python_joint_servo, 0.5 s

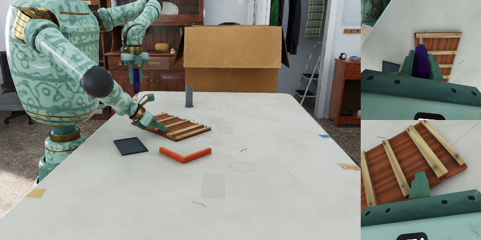R joints 68 26 -116 108 8 -69 -64, 445 -11 25, 69 40 -60, 51 -86 0, 0. L joints 119 32 -118 140 111 -77 71, 298 124 199, -1 0 -100, 81 58 -1, 27. Torso joints 320. Base. Camera 684 -1241 458, -13 94 -30, 99 13 -1
right.servo_j([1.190, 0.445, -2.022, 1.890, 0.139, -1.202, -1.111])
right.gripper.move(0.000)
left.servo_j([2.075, 0.561, -2.068, 2.442, 1.941, -1.351, 1.235])
left.gripper.move(0.027)
torso.move(0.320)
base.move(0.000, 0.000, 0.000)

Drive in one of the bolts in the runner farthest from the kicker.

right.servo_j([1.192, 0.442, -2.027, 1.881, 0.156, -1.193, -1.116])
left.servo_j([2.098, 0.555, -2.080, 2.439, 1.951, -1.333, 1.222])
left.gripper.move(0.000)
torso.move(0.318)
